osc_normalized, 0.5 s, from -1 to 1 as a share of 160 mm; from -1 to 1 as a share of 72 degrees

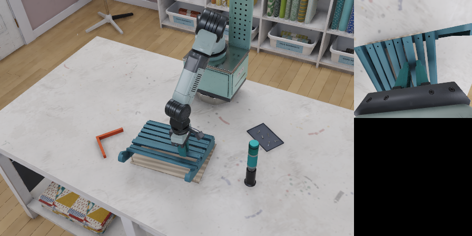R 512 116 123, 0 5 -100, 99 14 0, 18. Camera 1338 678 1272, -59 -41 -69, -51 85 -7

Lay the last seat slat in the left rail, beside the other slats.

[0.006, 0.008, -0.038, 0.000, 0.000, 0.000, 1.00]
